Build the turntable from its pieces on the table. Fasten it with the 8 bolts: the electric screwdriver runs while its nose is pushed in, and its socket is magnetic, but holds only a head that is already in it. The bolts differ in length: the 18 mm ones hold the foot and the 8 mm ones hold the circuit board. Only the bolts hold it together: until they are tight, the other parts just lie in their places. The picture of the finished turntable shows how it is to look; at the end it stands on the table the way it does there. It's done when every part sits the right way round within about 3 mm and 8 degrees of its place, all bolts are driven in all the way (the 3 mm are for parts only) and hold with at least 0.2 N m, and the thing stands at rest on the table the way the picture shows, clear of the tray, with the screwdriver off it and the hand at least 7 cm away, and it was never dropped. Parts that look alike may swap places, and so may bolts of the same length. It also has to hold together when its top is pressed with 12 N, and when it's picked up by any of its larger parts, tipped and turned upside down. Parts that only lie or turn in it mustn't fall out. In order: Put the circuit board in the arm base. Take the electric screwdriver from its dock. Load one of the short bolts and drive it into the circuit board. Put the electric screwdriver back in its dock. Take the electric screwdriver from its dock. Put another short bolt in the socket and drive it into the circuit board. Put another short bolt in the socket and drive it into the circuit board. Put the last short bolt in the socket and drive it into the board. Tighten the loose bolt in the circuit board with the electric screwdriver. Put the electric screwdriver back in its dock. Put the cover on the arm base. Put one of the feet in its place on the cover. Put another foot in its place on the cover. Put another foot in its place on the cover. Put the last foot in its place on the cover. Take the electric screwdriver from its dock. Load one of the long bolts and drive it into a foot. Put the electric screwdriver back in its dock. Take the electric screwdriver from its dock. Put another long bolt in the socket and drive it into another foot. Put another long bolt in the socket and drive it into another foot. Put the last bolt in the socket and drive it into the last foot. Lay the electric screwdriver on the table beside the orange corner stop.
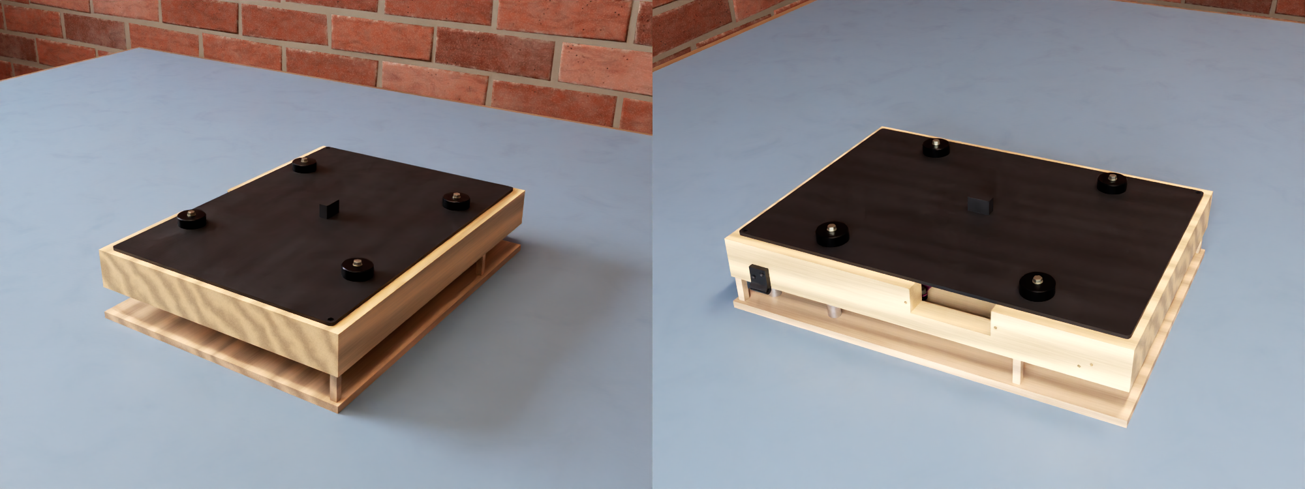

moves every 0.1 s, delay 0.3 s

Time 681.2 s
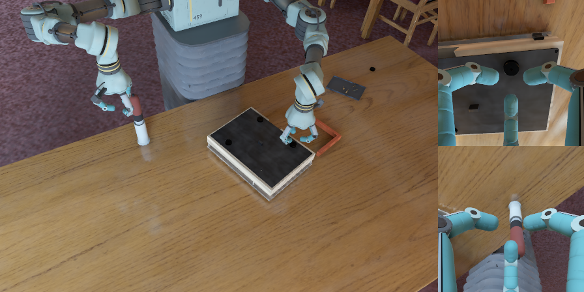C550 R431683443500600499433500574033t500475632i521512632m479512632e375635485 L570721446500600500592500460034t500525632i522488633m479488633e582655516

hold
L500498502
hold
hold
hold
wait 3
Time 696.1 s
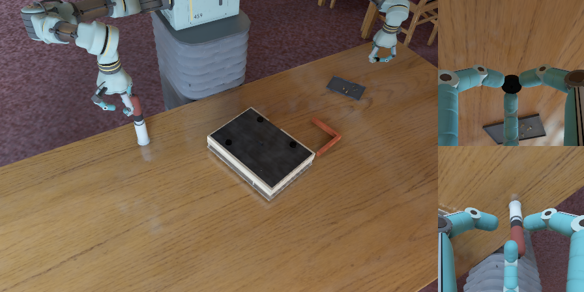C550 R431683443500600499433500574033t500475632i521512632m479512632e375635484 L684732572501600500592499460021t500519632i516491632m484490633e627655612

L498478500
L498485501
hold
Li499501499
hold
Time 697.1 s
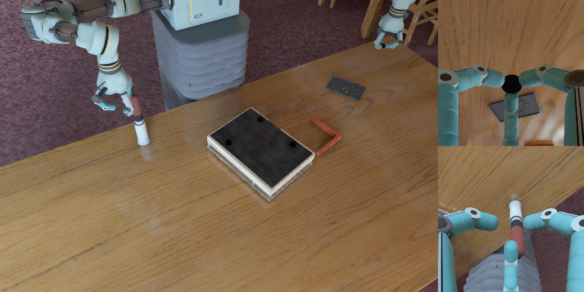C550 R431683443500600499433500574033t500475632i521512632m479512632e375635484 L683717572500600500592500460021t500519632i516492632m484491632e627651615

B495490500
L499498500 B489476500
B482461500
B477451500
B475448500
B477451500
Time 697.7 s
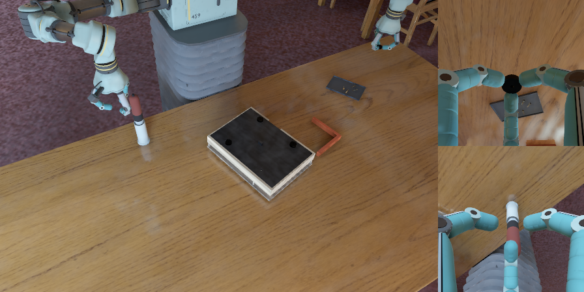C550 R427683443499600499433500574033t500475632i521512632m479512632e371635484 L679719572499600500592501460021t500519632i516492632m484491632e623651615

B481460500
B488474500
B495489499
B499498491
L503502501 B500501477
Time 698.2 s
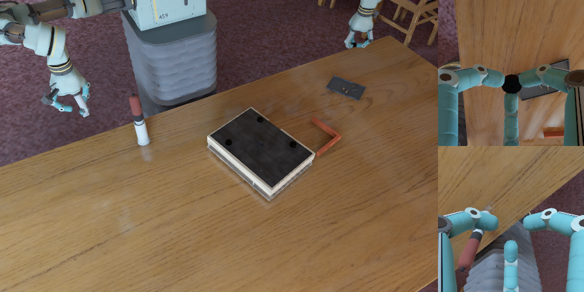C550 R397684442500600499433501574033t500475632i521512632m479512632e345635484 L650715571501600500592499460021t500519632i516492632m484491632e597651614

B500501461
B500500447
Lm502501499 B500500436
B500500427
B500500422
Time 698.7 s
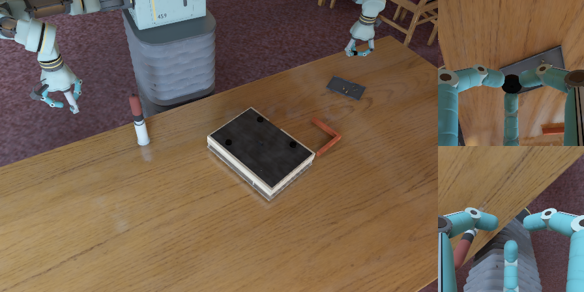C550 R389683447499600499438500579033t500475632i521512632m479512632e337635490 L650718557500600500588500453021t500519632i516492632m484491632e595651606

B500500420
B500500422
B500500426
B500500434
B500500445
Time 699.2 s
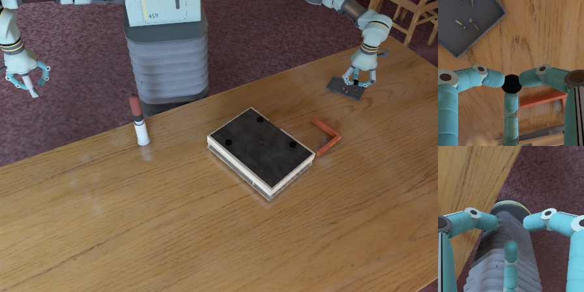C550 R356683467499600500460500592033t500475632i521512632m479512632e318635521 L636717507500600500574500432021t500519632i516492632m484491632e597651569

B500500459
B500500473
hold
hold
hold
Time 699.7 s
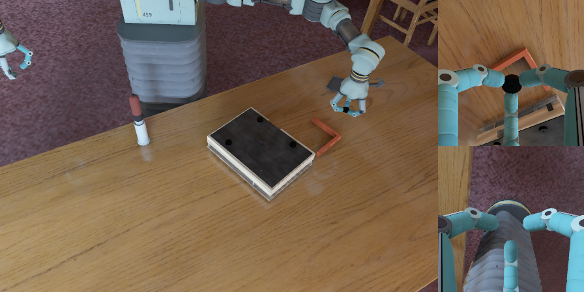C550 R335683488500600500479500598033t500475632i521512632m479512632e309635550 L618717472500600500559500419021t500519632i516492632m484491632e592651539

hold
hold
hold
hold
hold
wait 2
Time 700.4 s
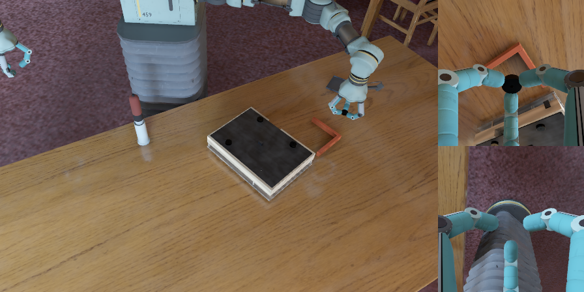C550 R335683489499600500480500598033t500475632i521512632m479512632e308635553 L617717470500600500558500419021t500519632i516492632m484491632e591651536

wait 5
L499497501
L497491500
L492486496
L480487489
L467493480
L455500472
L447503467
L443506464
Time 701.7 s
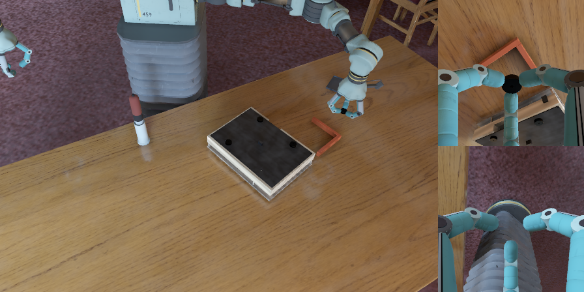C550 R335683489499600500480500598033t500475632i521512632m479512632e308635553 L614714468500600500558500419021t500519632i516492632m484491632e591650536

L440506463
L440506463
L440506463
L440505462
L440504461
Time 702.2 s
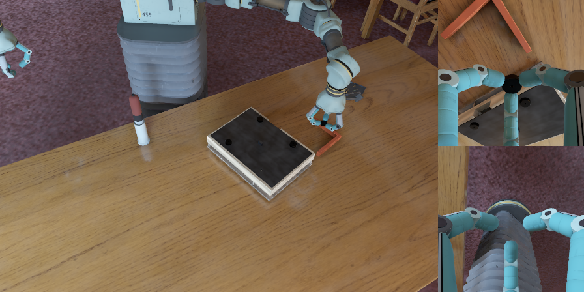C550 R335683489499600500480500598033t500475632i521512632m479512632e308635553 L593716454500600500558500419021t500519632i516492632m484491632e587651526

L439504460
L440505461
L442506462
L445507464
L450506468
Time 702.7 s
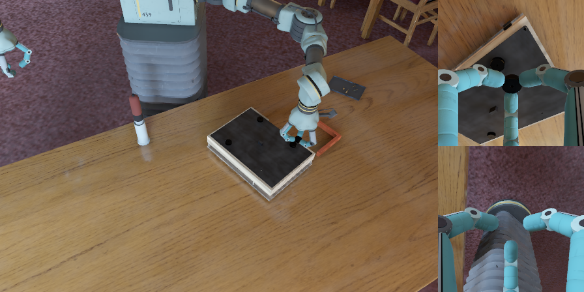C550 R335683489499600500480500598033t500475632i521512632m479512632e308635553 L569718438500600500558500419021t500519632i516492632m484491632e577653511

L455505473
L463503477
L470502481
L478501485
L484500489
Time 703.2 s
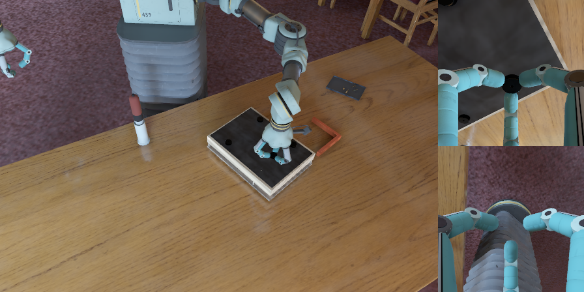C550 R334683489499600500480500598033t500475632i521512632m479512632e308635553 L548721425500600500558500419021t500519632i516492632m484491632e562656495

hold
L496499498
hold
hold
hold
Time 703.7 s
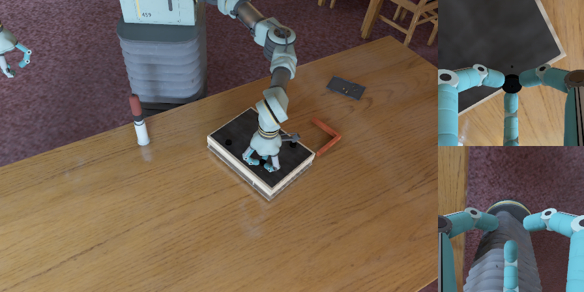C550 R334683489499600500480500598033t500475632i521512632m479512632e308635553 L540722419500600500558500419021t500519632i516492632m484491632e553657489

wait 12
L501501501
L501509501
L502517501
L502521502
L502520502
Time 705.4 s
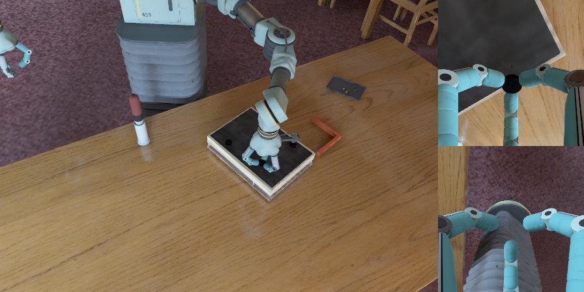C550 R334683489499600500480500598033t500475632i521512632m479512632e308635553 L540722419500600500558500419021t500519632i516492632m484491632e553657489

L501516502
L500512502
L500506501
hold
hold
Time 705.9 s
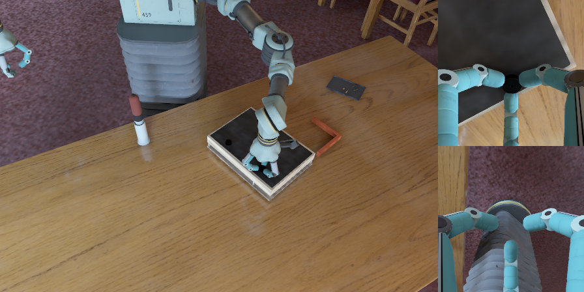C550 R334683489499600500480500598033t500475632i521512632m479512632e308635553 L540730419500600500558500419021t500519632i516492632m484491632e552661489

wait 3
Li499500500m501501499
Lt500499500i499500500m501500500
Lt500501500i501500500m499500500
Lt500503500i502499500m498499500
Lt500504500i504498500m497498500
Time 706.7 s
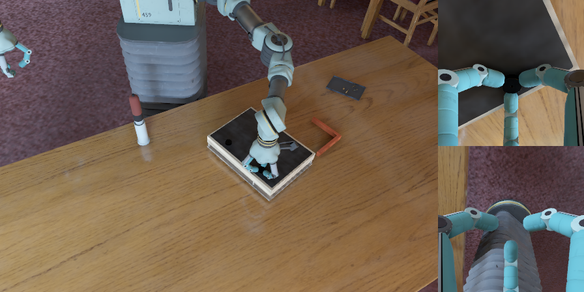C550 R334683489499600500480500598033t500475632i521512632m479512632e308635553 L540732419500600500558500419021t500519632i516492632m484491632e551662489

Lt500505500i505497500m495497500
Lt500503500i504497500
hold
hold
hold
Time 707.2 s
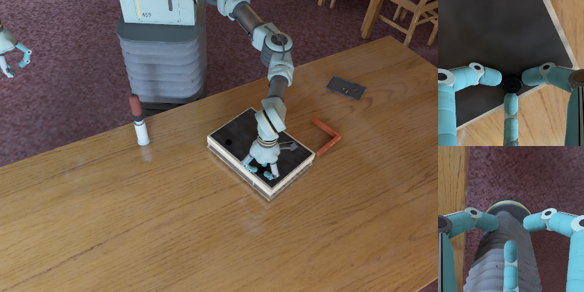C550 R334683489499600500480500598033t500475632i521512632m479512632e308635553 L540732419500600500558500419030t500524633i520489632m480489633e551662489

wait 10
L500496502
L500490502
L500483502
L501476502
L501473501
L501472501
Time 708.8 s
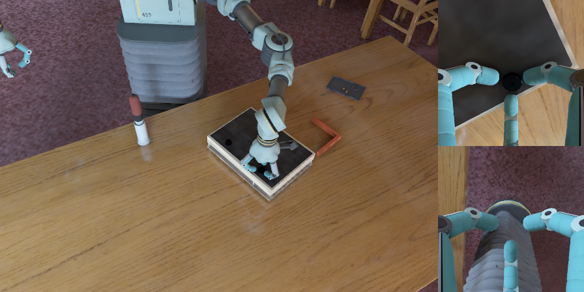C550 R334683489499600500480500598033t500475632i521512632m479512632e308635553 L540730419500600500558500419034t500525633i521488633m478487633e552661489

L500476501
L500479501
L500486502
hold
hold
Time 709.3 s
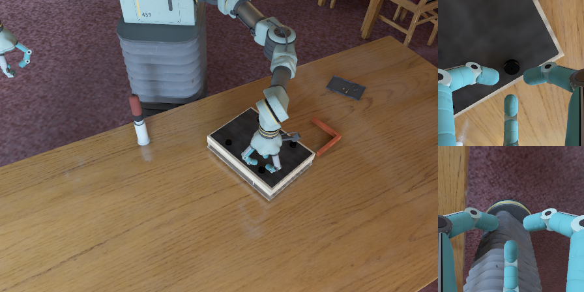C550 R334683489499600500480500598033t500475632i521512632m479512632e308635553 L540721419500600500558500419034t500525633i521488633m478487633e553656489

hold
hold
L500498501
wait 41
B500500505
B500500514
B500500527
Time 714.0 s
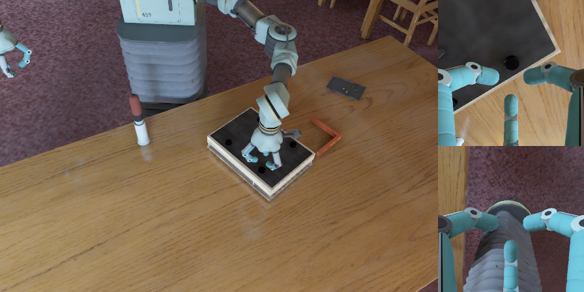C550 R334683489499600500480500598033t500475632i521512632m479512632e308635553 L540718419500600500558500419034t500525633i521488633m478487633e553654489

B500500540
B500500552
B500500562
B500500570
B500500577
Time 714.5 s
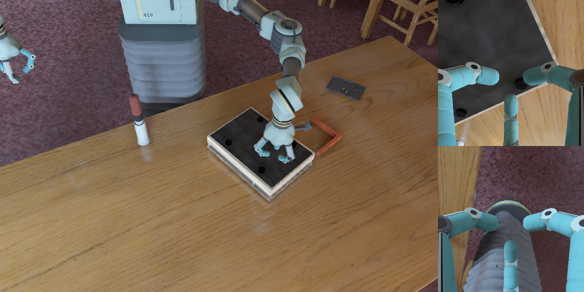C550 R342683480500600500472500596033t500475632i521512632m479512632e310635544 L553718427501600500565500424034t500525633i521488633m478487633e559654496

B500500581
B500500584
B500500585
B500500584
B500500579
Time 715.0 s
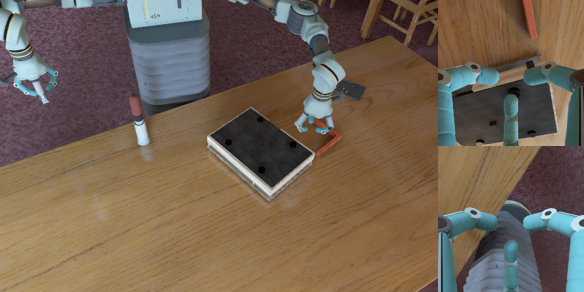C550 R371683455500600500449500586033t500475632i521512632m479512632e323635511 L589718458500600500582500443034t500525633i521488633m478487633e576654524

B500500573
B500500565
B500500557
B500500546
B500500534
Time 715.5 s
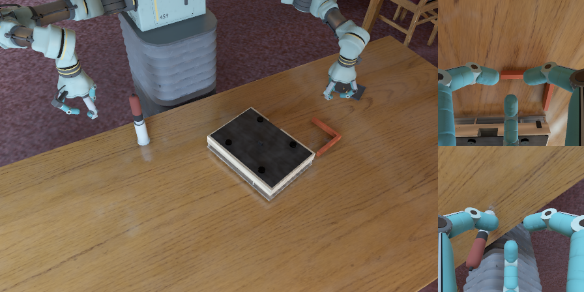C550 R405683440500600500429500570033t500475632i521512632m479512632e347635478 L615718496500600500594500465034t500525633i521488633m478487633e587654561

L499499501 B500500520
B501502508
B503509501
B507520499
B512534499
